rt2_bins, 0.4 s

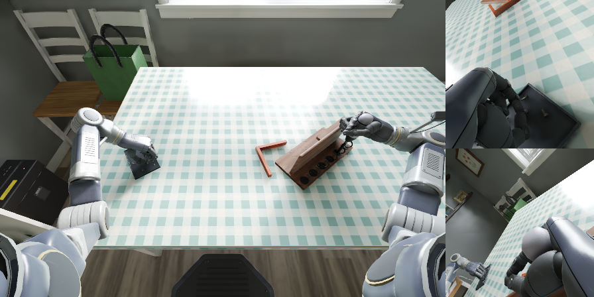R 508 -373 178, -20 98 -4, 98 20 2, 0, tips 15 22 124, 21 27 114, 7 42 76, -10 38 74, -22 37 73. L 487 280 2, -15 -11 -98, -19 98 -8, 0, tips 18 -38 106, 20 -51 108, 7 -44 67, -9 -41 60, -21 -40 54. Base. Head 0 53. Camera 108 -1 597, 60 0 -80, 0 -100 0

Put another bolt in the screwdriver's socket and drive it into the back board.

0 128 128 128 128 128 128 255 128 128 128 128 128 128 128 128 128 128 128 128 128 128 128 128 128 140 128 128 128 255 128 127 128 128 128 128 128 128 128 127 127 128 128 128 128 128 128 128 128 128
